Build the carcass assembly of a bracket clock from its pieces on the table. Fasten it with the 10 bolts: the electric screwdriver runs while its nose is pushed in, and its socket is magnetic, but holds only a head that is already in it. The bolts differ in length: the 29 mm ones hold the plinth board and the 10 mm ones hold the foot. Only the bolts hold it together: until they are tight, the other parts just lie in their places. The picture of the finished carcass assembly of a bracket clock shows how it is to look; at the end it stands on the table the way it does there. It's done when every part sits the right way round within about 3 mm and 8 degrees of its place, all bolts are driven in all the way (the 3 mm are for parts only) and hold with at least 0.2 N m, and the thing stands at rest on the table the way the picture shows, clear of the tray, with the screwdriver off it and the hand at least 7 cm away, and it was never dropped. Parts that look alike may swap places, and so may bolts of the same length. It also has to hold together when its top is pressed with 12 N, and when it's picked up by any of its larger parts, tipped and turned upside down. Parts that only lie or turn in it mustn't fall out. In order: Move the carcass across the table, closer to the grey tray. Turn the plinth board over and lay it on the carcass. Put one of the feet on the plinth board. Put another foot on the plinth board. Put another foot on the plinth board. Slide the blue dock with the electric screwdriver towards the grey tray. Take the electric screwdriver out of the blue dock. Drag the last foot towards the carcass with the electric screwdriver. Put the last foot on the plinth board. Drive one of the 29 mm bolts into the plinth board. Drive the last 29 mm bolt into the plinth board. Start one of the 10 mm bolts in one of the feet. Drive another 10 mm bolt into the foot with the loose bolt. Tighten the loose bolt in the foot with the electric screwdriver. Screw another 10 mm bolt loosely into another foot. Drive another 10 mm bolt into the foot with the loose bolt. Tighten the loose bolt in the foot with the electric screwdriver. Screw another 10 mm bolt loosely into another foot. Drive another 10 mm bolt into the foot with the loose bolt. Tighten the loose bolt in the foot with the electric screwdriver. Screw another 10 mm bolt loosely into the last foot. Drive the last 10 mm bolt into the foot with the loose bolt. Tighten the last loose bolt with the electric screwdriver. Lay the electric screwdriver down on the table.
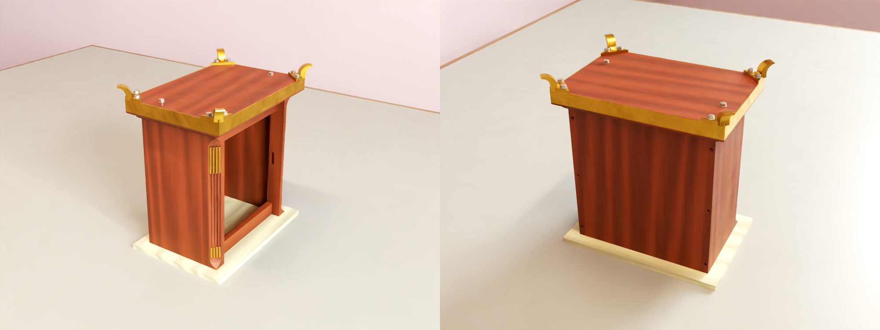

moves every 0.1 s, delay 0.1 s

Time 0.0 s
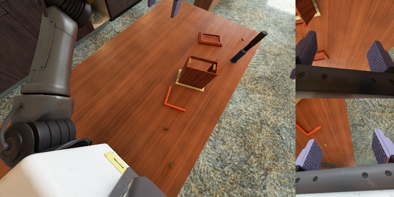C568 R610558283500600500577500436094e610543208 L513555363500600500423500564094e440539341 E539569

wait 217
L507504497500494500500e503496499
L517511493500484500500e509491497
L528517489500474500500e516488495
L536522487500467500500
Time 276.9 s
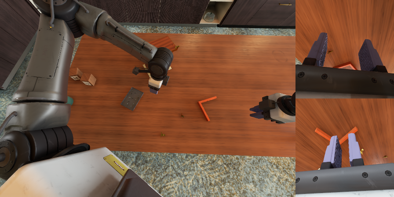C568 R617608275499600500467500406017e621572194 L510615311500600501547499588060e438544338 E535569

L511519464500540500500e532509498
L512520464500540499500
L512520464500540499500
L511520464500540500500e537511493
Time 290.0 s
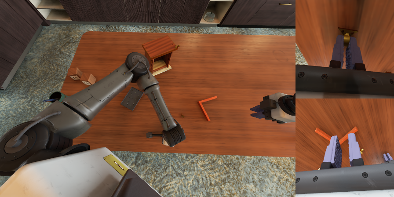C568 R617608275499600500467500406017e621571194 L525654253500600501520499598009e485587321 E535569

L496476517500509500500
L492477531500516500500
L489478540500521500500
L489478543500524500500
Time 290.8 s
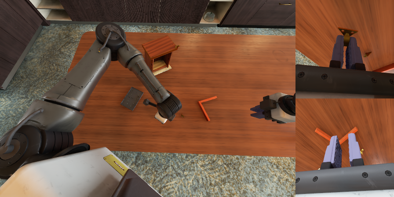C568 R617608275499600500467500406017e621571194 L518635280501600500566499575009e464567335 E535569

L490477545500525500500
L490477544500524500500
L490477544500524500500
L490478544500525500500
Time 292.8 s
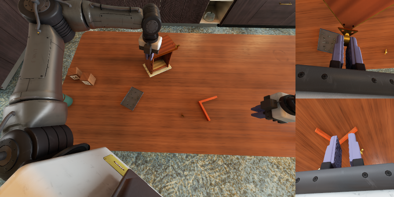C568 R617607275499600500467500406017e621571194 L501604351500600499594500466009e421549338 E535569

hold
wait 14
L501501500
hold
L501500500
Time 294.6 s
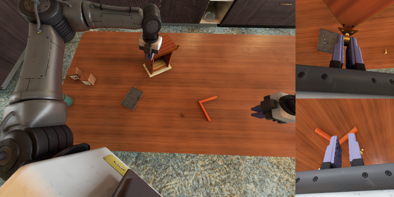C568 R617607275499600500467500406017e621571194 L502604351500600500594500466009e422549338 E535569

hold
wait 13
L500502501
L501506502502500500500
L501507502503500499500
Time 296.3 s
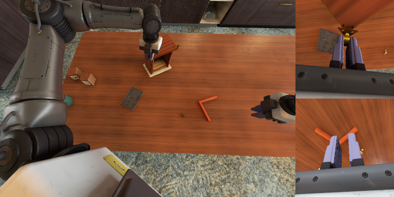C568 R617607275499600500467500406017e621571194 L502604352500600500594500466009e422550338 E535569

L500506501
L499505501501500500500
L500505500
hold
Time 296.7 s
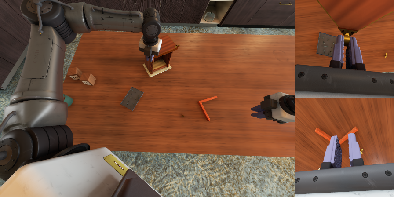C568 R617607275499600500467500406017e621571194 L502607352501600503594500467009e422551339 E535569

hold
L500503499
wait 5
L500502499
L501501499
L501501498
hold
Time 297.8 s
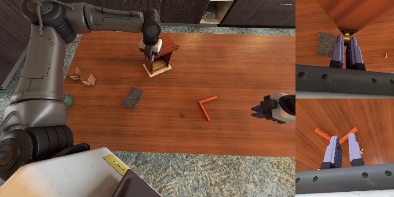C568 R617607275499600500467500406017e621571194 L502607352501600503594500467009e422551339 E535569

L500502499
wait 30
L500501500
L500501500500500500508
hold
hold
hold
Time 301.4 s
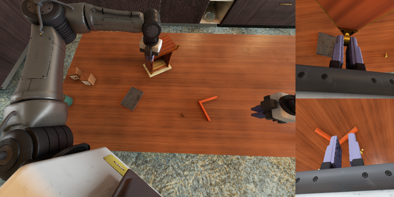C568 R617607275499600500467500406017e621571194 L502607352501600503594500466014e422551339 E535569

hold
hold
L500494499
L500482499e500489499
L505475494500498500540
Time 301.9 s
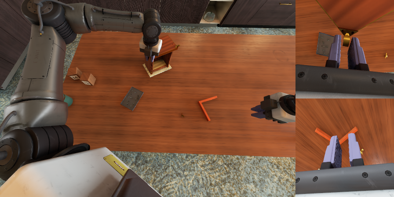C568 R617607275499600500467500406017e621571194 L502606352501600503594500466017e422551339 E535569

L514478483499493500540
L523486470499488500540
L529494461499485500540e527490500
L531502458499484500540
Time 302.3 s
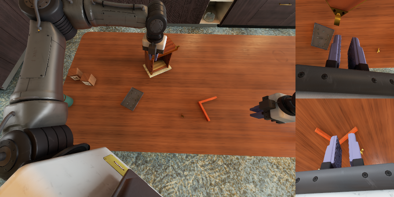C568 R617608275499600500467500406017e621571194 L507599345501600502597500476017e426547338 E535569

L531508457499484500537
L530514458499485500500e535500498
L529519458499485499500
L527524460499485500500
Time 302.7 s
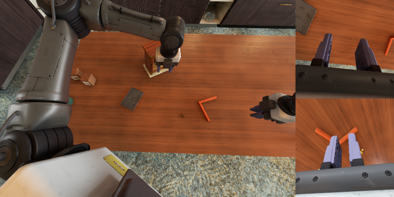C568 R617608275499600500467500406017e621571194 L520601327500600502600500498050e440545338 E535569

L527529463499486500500
L526532465499487500500e538512494
L525534467499487499500
L523536468500487499500
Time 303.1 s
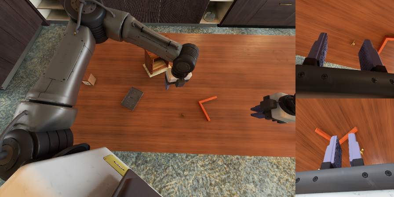C568 R617607275499600500467500406017e621571194 L532613311500600501598500519060e456548336 E535569

L522539469500488500500
L521539470499489500500
L520539473499490500500e532523488
Re500499500 L517535477499491500500
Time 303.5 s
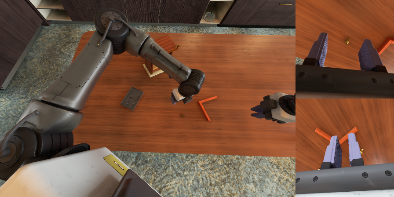C568 R617607275499600500467500406017e621571194 L542629298500600500593500537060e471558332 E535569

L514528482500493499500e521517489
L508520488500496500500
hold
L501502500
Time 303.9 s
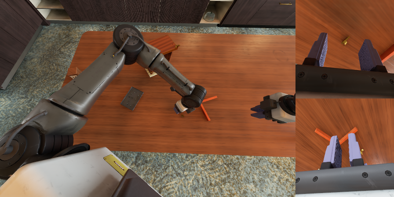C569 R617607275499600500467500406017e621571194 L547640290500600500589500546060e481565327 E535569

hold
hold
hold
hold
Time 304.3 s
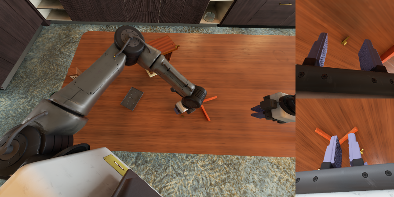C568 R617607275499600500467500406017e621571194 L548641289500600500589500546060e481565327 E535569

hold
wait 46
L501500499500502500460
L505500496500510500500
L510500492500521500500
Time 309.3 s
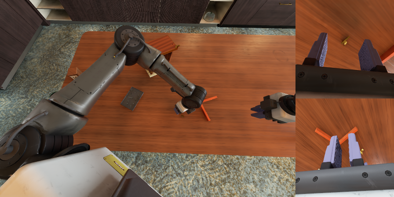C568 R617607275499600500467500406017e621571194 L548641289500600500589500545060e481565327 E535569

L514501487500530499500
L516501485500535499500
L516502486500535500500e518501488
Re500499500 L515503488500531500500
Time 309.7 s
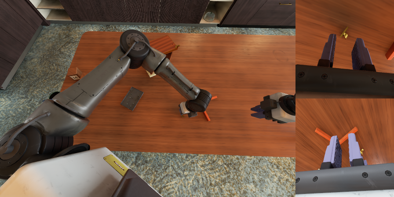C568 R617607275499600500467500406017e621571194 L553641285500600499600500507028e486567323 E535569

L509509492500520500500
L504514497
L500514499500502500500
hold
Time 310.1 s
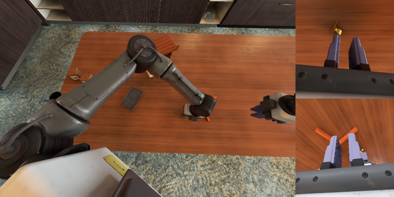C568 R617608275499600500467500406017e621571194 L557646281500600499597500477020e491569319 E535569

L500500500
hold
hold
hold
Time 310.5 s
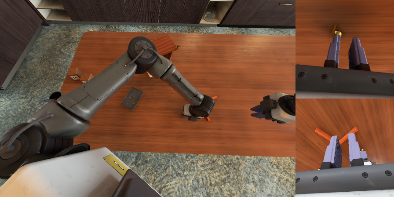C568 R617607275499600500467500406017e621571194 L557646281500600499597500476020e492569319 E535569

hold
hold
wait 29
L500502500
L501508500500502500500
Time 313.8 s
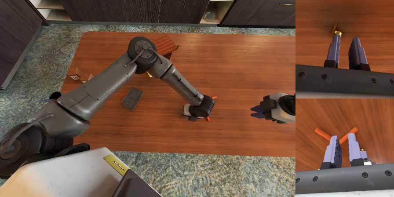C568 R617607275499600500467500406017e621571194 L557646281500600499597500476020e492569319 E535569

L501512500
L501512500
L500508500
L497504501
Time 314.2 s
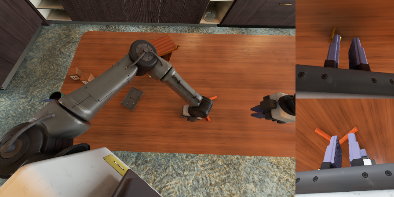C568 R617607275499600500467500406017e621571194 L557650281500600499597500475020e492572319 E535569

L495501501500501500500
L495500502
L495500502
L495500501
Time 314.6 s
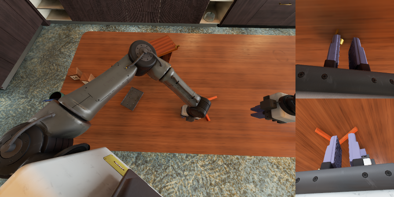C568 R617607275499600500467500406017e621571194 L556651282500600499596500474020e491572319 E535569

L495500501
L495500501
L496498501500499500500
L498493500500496500500
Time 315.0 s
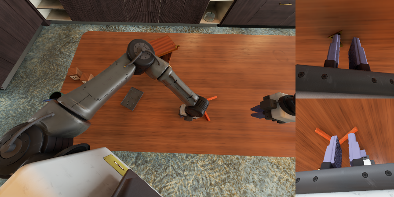C568 R617607275499600500467500406017e621571194 L554651282500600499597500474020e490572321 E535569

L499491500500492500500
L500493499500488500500
L500496497500486500500
L500498496500484500500
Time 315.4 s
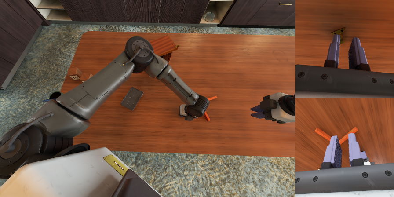C568 R617607275499600500467500406017e621571194 L553649282500600499599500484020e489571321 E535569

L500499496500483500500
L499500497500482500500
L499500497500482500500
L499500497500482500500
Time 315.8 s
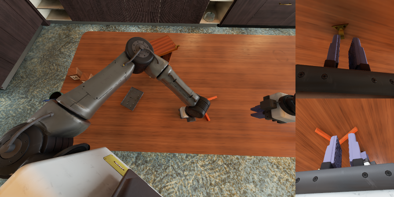C568 R617607275499600500467500406017e621571194 L553648280500600499600500509020e489571321 E535569

L500500497500483500500
L500500498500486500500e502498499
L499500498500490500500
L499499499500495500500
